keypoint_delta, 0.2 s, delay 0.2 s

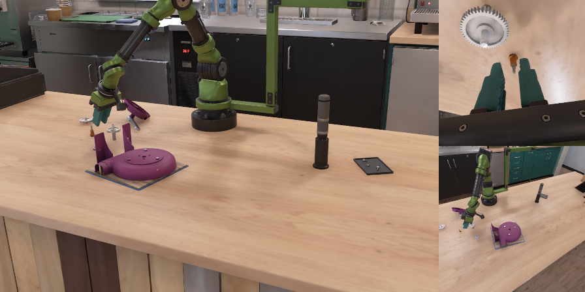R -428 543 1709, -36 88 31, -60 4 -80, 22. Camera 614, -1 36 93, 100 2 0

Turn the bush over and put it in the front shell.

R489516513497499502493496506
